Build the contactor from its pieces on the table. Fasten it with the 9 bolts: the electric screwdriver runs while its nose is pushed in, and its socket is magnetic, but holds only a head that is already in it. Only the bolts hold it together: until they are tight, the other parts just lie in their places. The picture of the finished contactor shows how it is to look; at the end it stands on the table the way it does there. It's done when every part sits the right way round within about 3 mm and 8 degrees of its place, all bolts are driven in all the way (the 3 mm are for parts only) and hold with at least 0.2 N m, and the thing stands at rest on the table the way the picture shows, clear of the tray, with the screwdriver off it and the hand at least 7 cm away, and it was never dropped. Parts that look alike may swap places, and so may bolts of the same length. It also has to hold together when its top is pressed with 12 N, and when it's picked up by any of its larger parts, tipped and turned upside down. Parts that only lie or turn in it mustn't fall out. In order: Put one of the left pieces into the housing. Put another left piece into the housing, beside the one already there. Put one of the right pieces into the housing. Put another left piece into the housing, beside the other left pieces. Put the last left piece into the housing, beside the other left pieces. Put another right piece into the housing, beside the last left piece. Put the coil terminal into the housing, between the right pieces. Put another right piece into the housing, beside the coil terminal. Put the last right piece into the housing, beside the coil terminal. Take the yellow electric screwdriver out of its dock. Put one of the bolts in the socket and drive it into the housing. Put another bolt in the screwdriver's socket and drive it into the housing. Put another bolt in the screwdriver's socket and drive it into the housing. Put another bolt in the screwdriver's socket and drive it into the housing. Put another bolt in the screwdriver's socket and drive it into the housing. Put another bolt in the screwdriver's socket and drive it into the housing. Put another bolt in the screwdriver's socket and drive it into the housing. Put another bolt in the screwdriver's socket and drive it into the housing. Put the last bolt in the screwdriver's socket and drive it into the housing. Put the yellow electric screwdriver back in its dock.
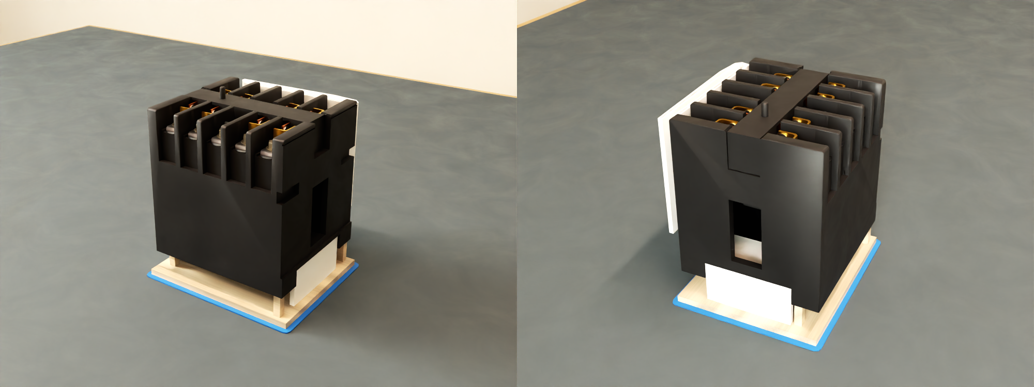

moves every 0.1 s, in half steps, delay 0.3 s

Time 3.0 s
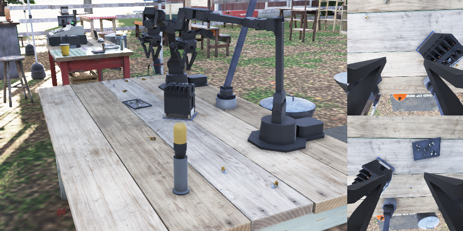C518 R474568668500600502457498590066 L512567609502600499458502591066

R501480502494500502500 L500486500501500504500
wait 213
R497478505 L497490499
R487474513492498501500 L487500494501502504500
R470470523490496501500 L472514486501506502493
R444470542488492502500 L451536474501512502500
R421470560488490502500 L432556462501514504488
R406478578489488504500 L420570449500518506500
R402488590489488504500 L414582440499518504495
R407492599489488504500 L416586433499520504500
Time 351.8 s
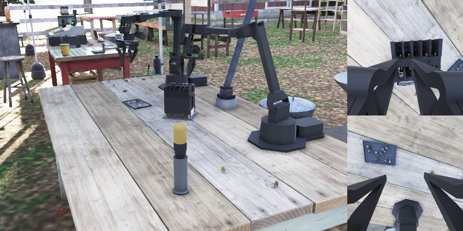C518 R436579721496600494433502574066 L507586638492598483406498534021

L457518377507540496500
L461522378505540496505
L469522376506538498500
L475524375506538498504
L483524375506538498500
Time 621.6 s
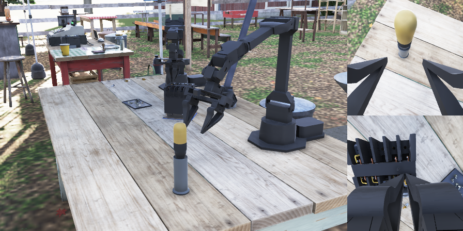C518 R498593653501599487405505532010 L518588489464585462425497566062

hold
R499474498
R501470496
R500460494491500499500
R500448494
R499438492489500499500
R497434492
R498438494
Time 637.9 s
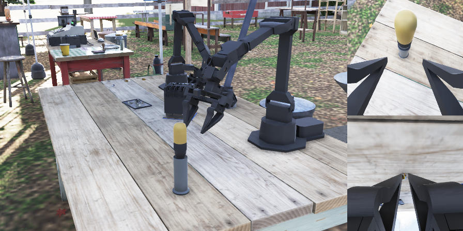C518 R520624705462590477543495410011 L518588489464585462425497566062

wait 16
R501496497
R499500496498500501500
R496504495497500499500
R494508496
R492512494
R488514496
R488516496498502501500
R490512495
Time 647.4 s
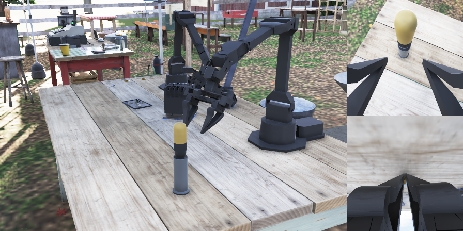C518 R518624703461589477544497410002 L518588489464585462425497566062

R498386387501486489500
R492382389501484489500
R485378393500482487500
R476374398498478488500
R469374401498474488500
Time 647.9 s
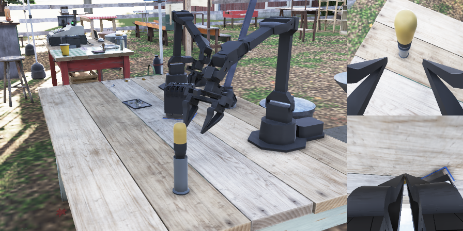C518 R519607685467592477553497415002 L518588489464585462425497566062

R462386399502468489500
R453402393508462487500
R438426386513452487500
R422446383516446486500
R410468391516440486500
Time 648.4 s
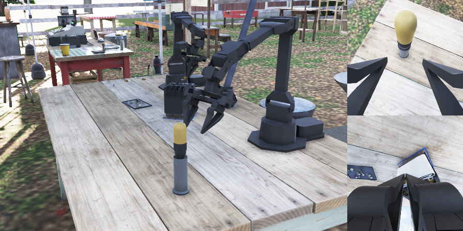C518 R513587667478595475570497428002 L518588489464585462425497566062

R411484405514442485500
R426496430508452487500
R449500454504464488500
R474494473
hold
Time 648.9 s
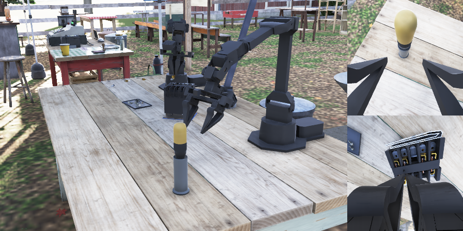C518 R498584647495599484592498461002 L518588489464585462425497566062

hold
hold
hold
hold
hold
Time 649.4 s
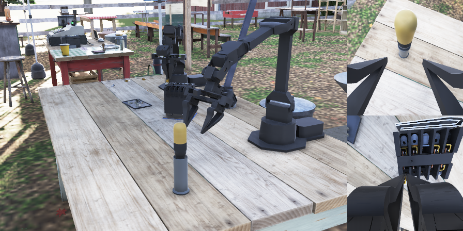C518 R495586644500599486595496469002 L518588489464585462425497566062

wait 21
R501480496496498499500
R501482496497498497500
R503486495
R504490494499498496500
R503492497
R503492501495498497500
R501492502
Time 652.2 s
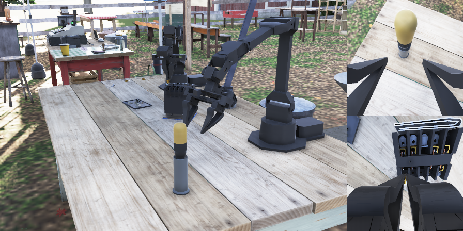C518 R495587644501599487595495470002 L518588489464585462425497566062

R501494504
R501478502
R501470502
R500466500
hold
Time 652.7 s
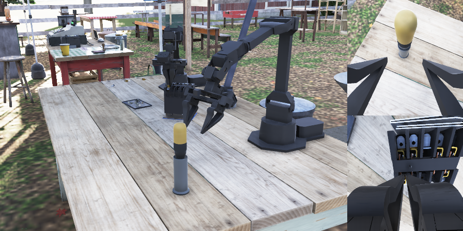C518 R496593644502599489595495470002 L518588489464585462425497566062

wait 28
R500460500
R500450500489500499500
R498446501
R498442501
R498446501490502501500
R498454501
R497462499490502501500
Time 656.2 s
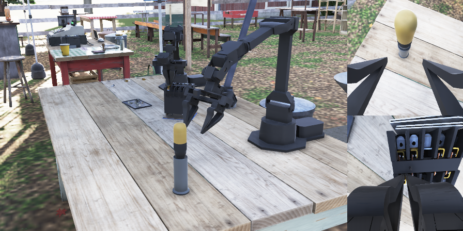C518 R496593645502599489595495470002 L518588489464585462425497566062

R497466499
hold
hold
hold
hold
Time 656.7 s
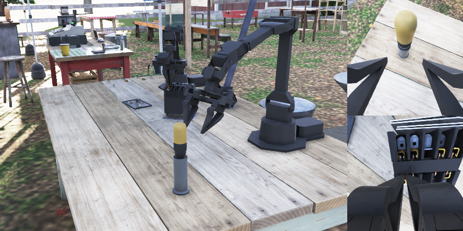C518 R496593645502599489595495470002 L518588489464585462425497566062

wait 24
R498464501492500501514
R498464501492500501507
hold
hold
hold
R492464501
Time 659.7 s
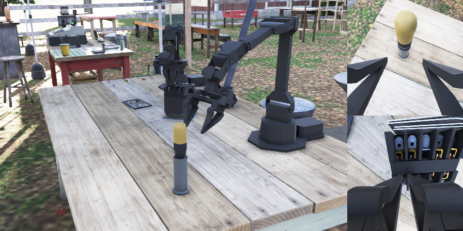C518 R497593644502599488595494470008 L518588489464585462425497566062

R493464498492502501500
R493462498
R493460498494502500500
R492454496
R494448496
R494456494
hold
